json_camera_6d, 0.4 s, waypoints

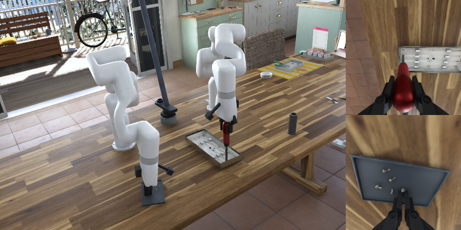R -106 317 1350, -6 91 42, 29 42 -86, 4. L 238 51 1416, 8 89 45, -50 -35 79, 35. Camera 920, -8 -88 -46
{"right": {"position": [-0.106, 0.317, 1.350], "rotation": [0.956, -0.065, 0.288, 0.288, 0.418, -0.862], "gripper": 0.004}, "left": {"position": [0.238, 0.051, 1.416], "rotation": [-0.861, 0.286, -0.420, -0.502, -0.353, 0.789], "gripper": 0.035}}

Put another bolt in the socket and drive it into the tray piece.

{"right": {"position": [-0.102, 0.303, 1.350], "rotation": [0.957, -0.090, 0.277, 0.288, 0.421, -0.860], "gripper": 0.000}, "left": {"position": [0.226, 0.042, 1.436], "rotation": [-0.861, 0.293, -0.416, -0.488, -0.245, 0.838], "gripper": 0.000}}
